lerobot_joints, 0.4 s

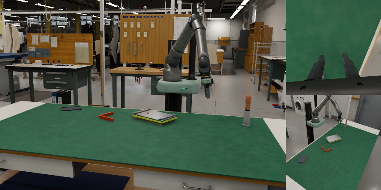R joints -51 33 -20 115 35 33 -98, 420 290 166, 0 16 -99, -98 -21 -3, 38. Torso joints 574. Base. Camera 2298 295 532, -95 -23 -20, -23 97 1
{"j1.pos": -50.5, "j2.pos": 33.3, "j3.pos": -20.2, "j4.pos": 115.5, "j5.pos": 35.3, "j6.pos": 33.1, "j7.pos": -98.2, "grip.pos": 35, "t1.pos": 574.4, "forward.pos": 0.0, "left.pos": 0.0, "turn_left.pos": 0.0}

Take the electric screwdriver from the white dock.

{"j1.pos": -59.2, "j2.pos": 35.7, "j3.pos": -23.8, "j4.pos": 100.8, "j5.pos": 23.8, "j6.pos": 45.7, "j7.pos": -88.2, "grip.pos": 46, "t1.pos": 574.4, "forward.pos": 0.0, "left.pos": 0.0, "turn_left.pos": 0.0}
